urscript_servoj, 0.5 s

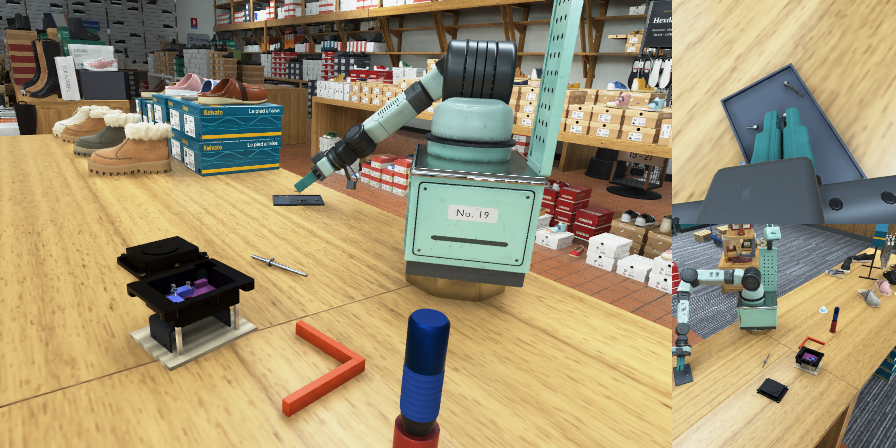R joints 93 84 50 96 -22 0 -65, 429 -435 46, 76 0 -64, 0 -100 0, 6. Camera 81 870 389, 17 -93 -32, -98 -19 4
servoj([1.6239, 1.4574, 0.8745, 1.6838, -0.3786, -0.0031, -1.1389])
rq_move(238)

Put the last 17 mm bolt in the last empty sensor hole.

servoj([1.1998, 1.1874, 0.6492, 1.9355, 0.0616, -0.5419, -0.8788])
rq_move(241)
